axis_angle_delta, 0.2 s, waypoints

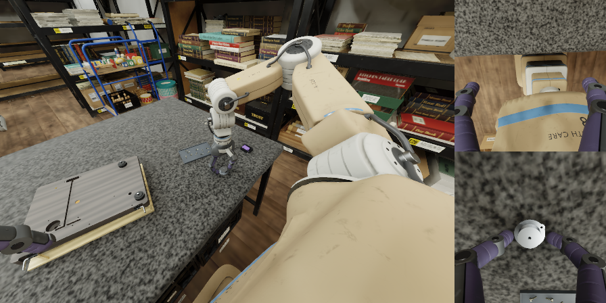R 366 -375 784, 0 0 -100, 38 92 0, 41, tips 0 -29 146, 0 29 147. L 268 91 1085, 0 0 -100, 0 -100 0, 126, tips 0 75 146, 0 -74 147. Base. Head -50 42. Camera 88 -66 1253, 48 -57 -67, -77 -64 0

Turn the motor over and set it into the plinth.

right position: 0.0 0.0 0.0; rotation: 0.51 -0.84 -0.18 0.1; gripper: 3.6; thumb: 0.0 0.3 0.0; index: 0.0 -0.3 0.0
left position: 0.0 0.0 0.0; rotation: -0.94 0.32 -0.12 0.1
